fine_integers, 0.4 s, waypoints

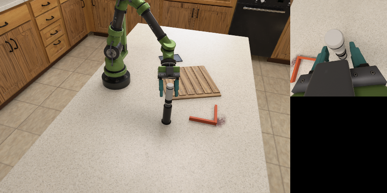R 360 -219 168, 23 -70 -68, -95 -31 0, 56. Camera 465 -931 772, -22 72 -66, 95 30 1
36009,-21902,16830,20319,-14756,8880,5626

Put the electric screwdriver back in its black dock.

34668,-17796,18715,20315,-14761,8877,5626
